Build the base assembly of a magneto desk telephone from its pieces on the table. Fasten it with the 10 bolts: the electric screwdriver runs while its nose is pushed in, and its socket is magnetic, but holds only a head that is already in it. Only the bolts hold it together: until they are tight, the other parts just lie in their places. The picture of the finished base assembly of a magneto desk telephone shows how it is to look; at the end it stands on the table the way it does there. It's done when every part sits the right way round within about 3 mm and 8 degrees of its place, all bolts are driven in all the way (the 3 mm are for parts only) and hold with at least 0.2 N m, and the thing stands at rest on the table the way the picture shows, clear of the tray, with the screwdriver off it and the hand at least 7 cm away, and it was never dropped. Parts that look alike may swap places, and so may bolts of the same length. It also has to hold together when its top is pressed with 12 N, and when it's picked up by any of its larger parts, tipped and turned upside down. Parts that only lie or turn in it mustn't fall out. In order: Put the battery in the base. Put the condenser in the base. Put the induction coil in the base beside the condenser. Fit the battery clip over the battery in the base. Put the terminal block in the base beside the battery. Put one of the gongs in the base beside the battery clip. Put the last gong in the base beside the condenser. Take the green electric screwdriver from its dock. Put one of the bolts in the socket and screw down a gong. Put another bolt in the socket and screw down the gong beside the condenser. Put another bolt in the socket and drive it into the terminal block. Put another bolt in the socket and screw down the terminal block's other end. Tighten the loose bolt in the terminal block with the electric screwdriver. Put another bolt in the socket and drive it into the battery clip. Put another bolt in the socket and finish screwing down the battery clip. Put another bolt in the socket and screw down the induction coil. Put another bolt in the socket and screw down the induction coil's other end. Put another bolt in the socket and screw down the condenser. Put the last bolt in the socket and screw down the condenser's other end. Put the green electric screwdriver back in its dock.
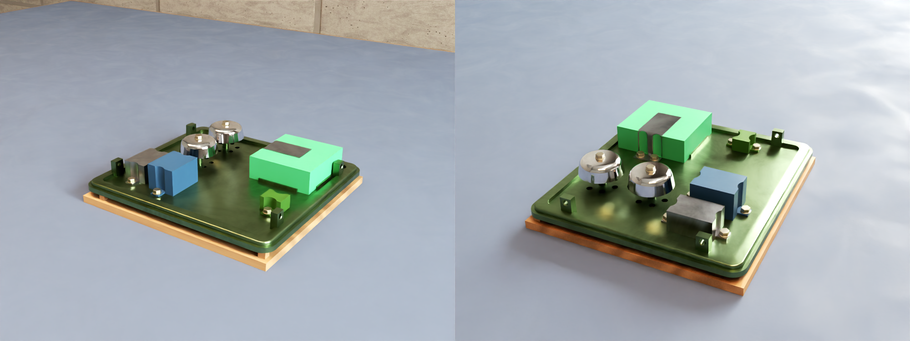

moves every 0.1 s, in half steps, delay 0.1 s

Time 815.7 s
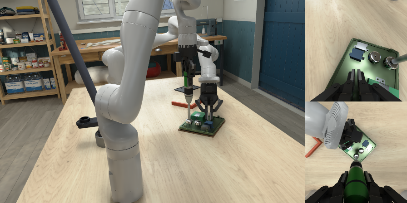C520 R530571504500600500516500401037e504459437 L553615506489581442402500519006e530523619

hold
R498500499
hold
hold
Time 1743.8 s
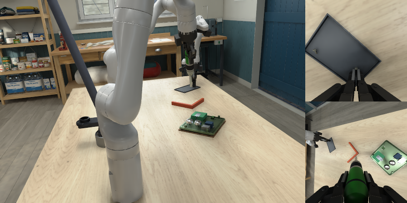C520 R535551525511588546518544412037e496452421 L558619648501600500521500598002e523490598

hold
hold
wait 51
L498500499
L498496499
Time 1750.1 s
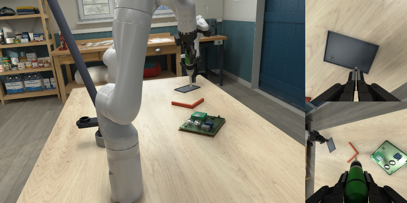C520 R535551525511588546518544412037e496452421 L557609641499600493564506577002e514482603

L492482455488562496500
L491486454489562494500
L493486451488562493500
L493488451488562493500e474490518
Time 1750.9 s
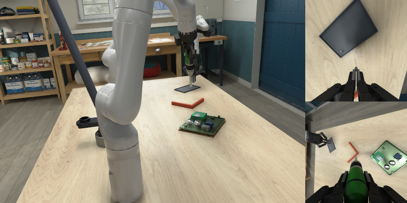C520 R535551525511588546518544412037e496452421 L553603621497598479600502494002e503476608

L492492452487562486500
L493492451486562483500
L491494450486562483500
L492494448484562483500
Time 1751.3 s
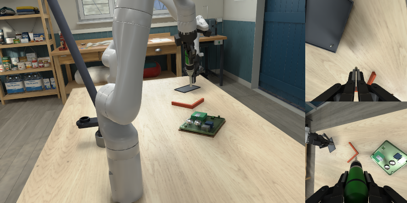C520 R535551525511588546518544412037e496452421 L551602610495596472586490450002e499475611

L492494448484562483500
L492494452485560481500
L493494451485560478500
L491494450485562478500
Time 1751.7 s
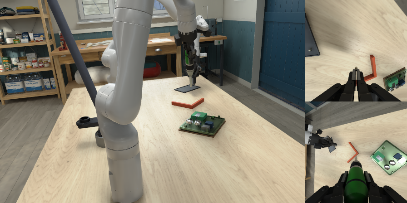C520 R535551525511588546518544412037e496452421 L550600600493593465553473419002e496475615

L492494448484562475500e484512530
L490494447485562474500
L487496448485562474500
L490494447483562473500
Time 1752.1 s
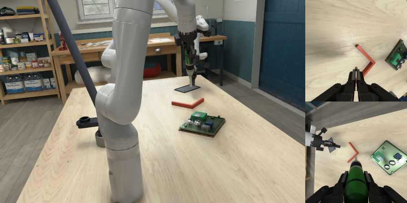C520 R535551525511588546518544412037e496452421 L547599588492590458505458409002e493477621

L490494447482562470500
L489494444480562469500
L489492444481562467500e490528540
L490492447482560465500
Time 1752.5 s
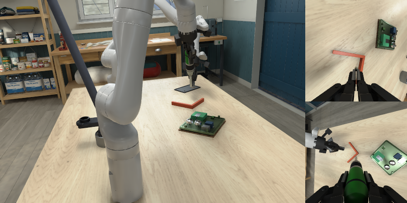C520 R535551525511588546518544412037e496452421 L545598575490586450450452428002e491482629

L489492444480560465500
L488492441480562462500
L487490441481562460500
L488488441481560460500
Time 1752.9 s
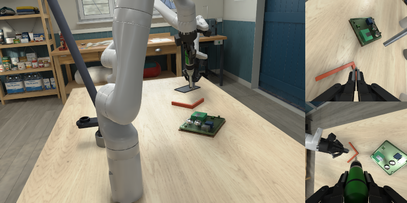C520 R535551525511588546518544412037e496452421 L543596565489582444416462461002e490487635

L489484444479558459500
L489484449481554460500
L491484457483546464500
L492486464487536473500
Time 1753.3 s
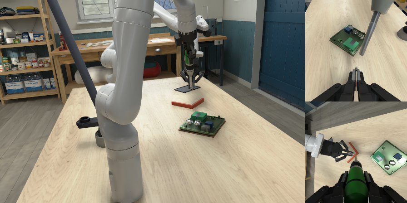C520 R535551525511588546518544412037e496452421 L540593553488577437401488503002e490496642

L496490478491522484500
L499494486496512491500
L501496494497504496500
L499496497
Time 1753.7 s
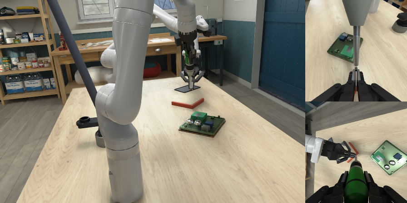C520 R535551525511588546518544412037e496452421 L540591549487575435402500519002e491501644

L499498502
hold
hold
hold
hold
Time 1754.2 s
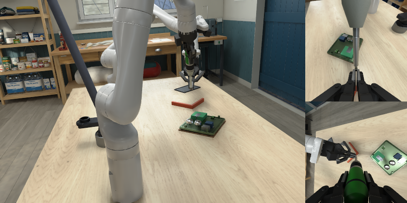C520 R535551525511588546518544412037e496452421 L539591549487575435402500518002e491501644

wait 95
L501498498
hold
L499496497
L499496497497500501500
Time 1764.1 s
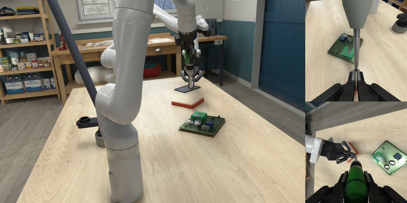C520 R535551525511588546518544412037e496452421 L540590549487575435402500518002e491501644

L499496497
L499498497
L499496497
L499496497
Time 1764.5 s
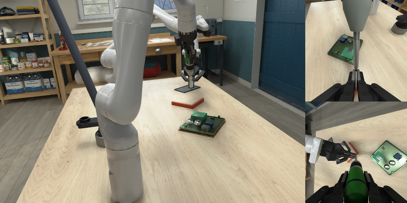C520 R535551525511588546518544412037e496452421 L539590548487574434402499518002e491501645

L499496497
L499496497
hold
hold
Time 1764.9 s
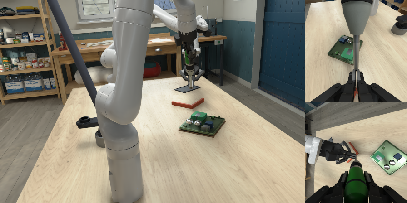C520 R535551525510588546518544412037e496452421 L539589548487574434402499518002e491500644

hold
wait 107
L500502500500500500514
L500502500500500500508
hold
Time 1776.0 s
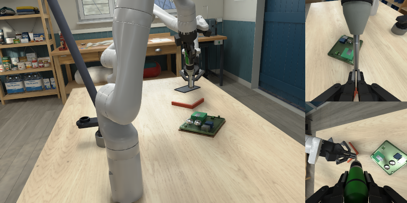C520 R535551525511588546518544412037e496452421 L539589548487574434402499518021e491500644

hold
hold
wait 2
L503498504
R500496496500500500500 L505494507
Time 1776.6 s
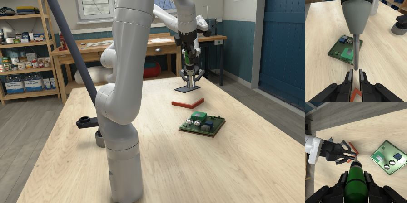C520 R535551525511588546518544412037e496452421 L539589548487574434402499518014e491501644

R501496485496500503500 L509492512500502500500
R505496469490500501500 L513492505501506498500
R509500450483500502500 L518494487500510500500
R511506429478500504500 L522502459502512501494
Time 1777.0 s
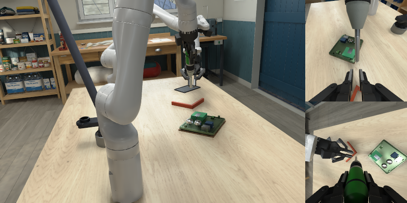C520 R535551521510590543518541410037e496452420 L541588549487574434402500520014e491501644

R514516410469502506500 L524512434502514501500e575522461
R515530404467500507500 L524520413500518500500
R515546408467500507500 L523526403500518500500
R516558420468500505500 L520532399500518500500
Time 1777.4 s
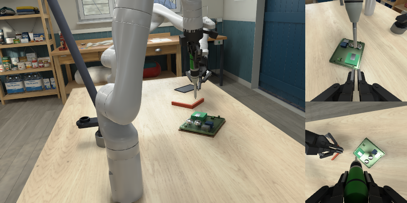C520 R538554504506597524516523404037e497452419 L546590537479574436405499530006e506505637

R512562443472500505500 L518538403500518500500
R507558465478500504500 L516544411498516499500
R506550480485500503500 L514550419498516499500
R506536494493500501500 L513554434499514497500
